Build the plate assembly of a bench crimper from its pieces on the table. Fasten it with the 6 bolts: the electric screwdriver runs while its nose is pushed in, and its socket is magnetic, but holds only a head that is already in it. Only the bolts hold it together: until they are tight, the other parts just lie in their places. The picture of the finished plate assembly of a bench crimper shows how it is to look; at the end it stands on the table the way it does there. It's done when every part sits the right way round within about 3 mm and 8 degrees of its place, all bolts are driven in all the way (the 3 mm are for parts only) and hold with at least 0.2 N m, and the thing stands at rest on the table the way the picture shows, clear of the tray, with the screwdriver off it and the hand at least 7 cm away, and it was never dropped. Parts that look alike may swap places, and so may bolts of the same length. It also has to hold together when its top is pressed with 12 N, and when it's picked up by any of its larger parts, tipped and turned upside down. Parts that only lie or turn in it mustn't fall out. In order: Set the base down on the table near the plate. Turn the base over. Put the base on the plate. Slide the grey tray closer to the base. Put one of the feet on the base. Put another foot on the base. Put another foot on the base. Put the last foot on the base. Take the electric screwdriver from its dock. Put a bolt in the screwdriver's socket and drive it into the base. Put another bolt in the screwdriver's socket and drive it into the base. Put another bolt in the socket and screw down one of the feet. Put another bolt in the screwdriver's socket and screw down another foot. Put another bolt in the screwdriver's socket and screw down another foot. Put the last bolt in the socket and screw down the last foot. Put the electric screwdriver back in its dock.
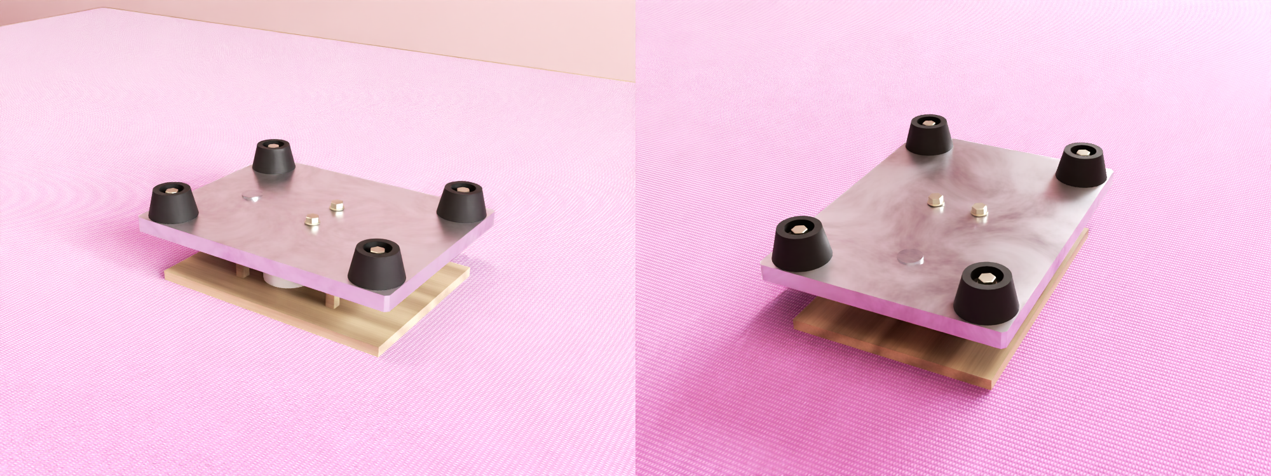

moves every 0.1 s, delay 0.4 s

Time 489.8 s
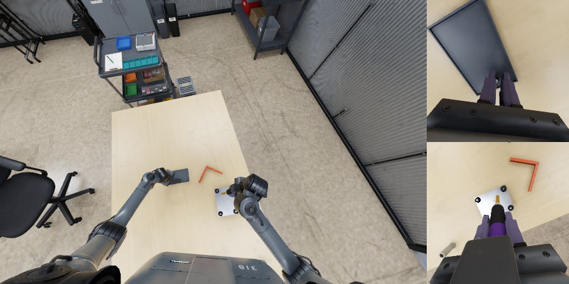C569 R523689257472596494505508600030e573649189 L427761279501600501457501409013e409646217

L500500501500500500487
hold
L500500500
hold
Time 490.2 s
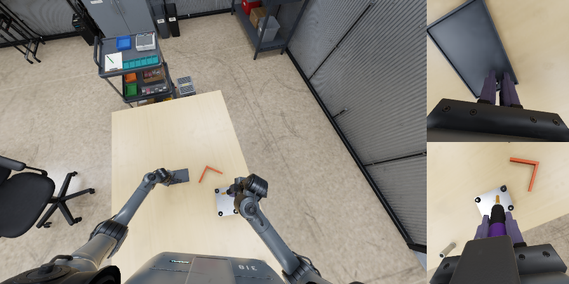C569 R523689257472596493505508600030e573649189 L427763279501600501458501409013e409646218

hold
hold
hold
L503500500
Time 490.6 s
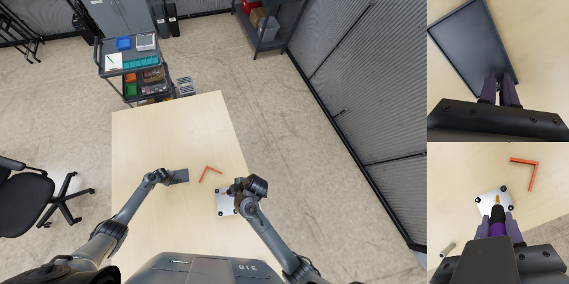C569 R523689257472596493505508600030e573649189 L427763279501600501458501409011e409646218

L508500501
L511500501
L510500500
L510500500
L510500499500500500515e501500502
